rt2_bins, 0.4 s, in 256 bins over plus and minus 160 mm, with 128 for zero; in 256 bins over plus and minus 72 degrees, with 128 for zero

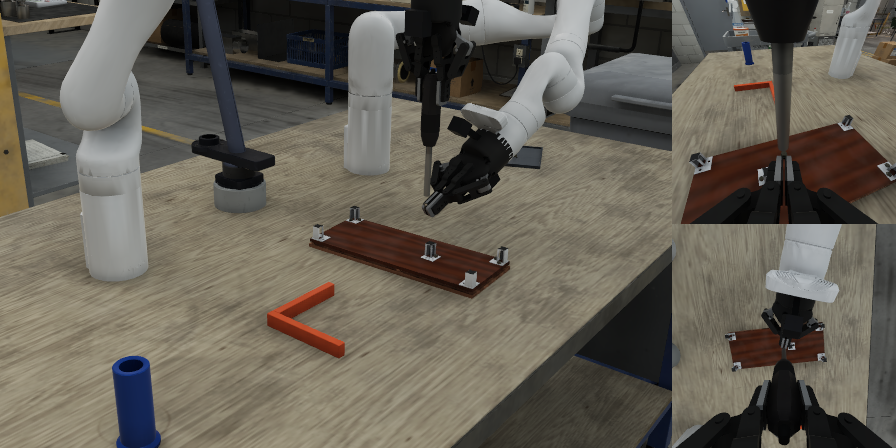R 410 20 289, 0 1 -100, 100 -7 0, 28. L 416 43 95, -22 -82 -53, -96 26 0, 2. Camera 1074 -1027 571, -58 72 -38, 77 63 1

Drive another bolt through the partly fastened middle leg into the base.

0 128 128 126 128 128 128 255 128 128 128 128 128 128 255
